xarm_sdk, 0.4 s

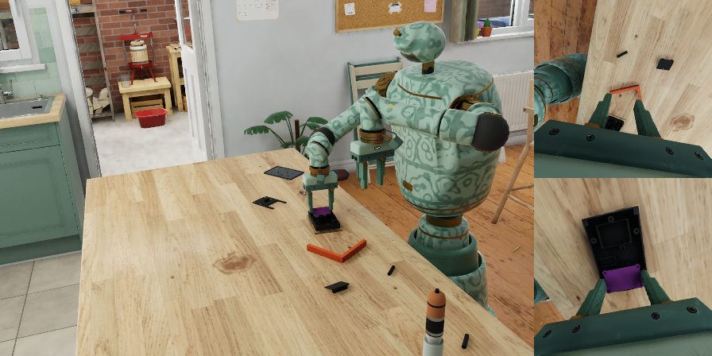R 461 -54 802, 1 4 -100, 99 -13 0, 60. L 441 271 1013, 0 0 -100, 100 8 0, 39. Base. Camera 1084 1467 1566, -26 -89 -37, -95 30 -6
right.set_servo_cartesian([460.6, -54.4, 802.5, 179.8, -2.5, 82.4])
right.set_gripper_position(466)
left.set_servo_cartesian([440.5, 270.5, 1012.6, -179.9, -0.1, 94.4])
left.set_gripper_position(305)
base.move(0.0, 0.0, 0.0)

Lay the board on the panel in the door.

right.set_servo_cartesian([460.5, -53.7, 798.4, 179.7, -2.5, 82.4])
right.set_gripper_position(429)
left.set_servo_cartesian([440.5, 270.7, 1012.5, -179.9, -0.1, 94.4])
base.move(0.0, 0.1, 0.0)
